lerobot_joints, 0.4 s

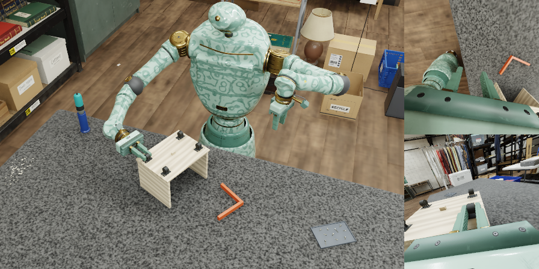R joints 75 31 -57 50 -51 63 -106, 721 -146 948, 38 92 -8, 92 -38 -1, 18. L joints 117 65 -80 112 157 -138 -9, 449 320 1038, 0 -1 -100, 93 -37 0, 42. Torso joints 230. Base. Camera 1742 430 2087, -71 -24 -66, -33 94 2
{"right_j1.pos": 75.0, "right_j2.pos": 30.5, "right_j3.pos": -56.8, "right_j4.pos": 50.3, "right_j5.pos": -50.7, "right_j6.pos": 63.2, "right_j7.pos": -105.6, "right_grip.pos": 16, "left_j1.pos": 116.6, "left_j2.pos": 64.7, "left_j3.pos": -80.4, "left_j4.pos": 112.0, "left_j5.pos": 157.0, "left_j6.pos": -138.0, "left_j7.pos": -9.5, "left_grip.pos": 38, "t1.pos": 229.9, "forward.pos": 0.0, "left.pos": 0.0, "turn_left.pos": 0.0}

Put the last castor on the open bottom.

{"right_j1.pos": 75.6, "right_j2.pos": 30.3, "right_j3.pos": -57.3, "right_j4.pos": 49.6, "right_j5.pos": -51.1, "right_j6.pos": 64.1, "right_j7.pos": -105.6, "right_grip.pos": 38, "left_j1.pos": 116.7, "left_j2.pos": 64.7, "left_j3.pos": -80.4, "left_j4.pos": 112.1, "left_j5.pos": 157.0, "left_j6.pos": -138.1, "left_j7.pos": -9.4, "left_grip.pos": 38, "t1.pos": 229.9, "forward.pos": 0.1, "left.pos": 0.0, "turn_left.pos": 0.0}
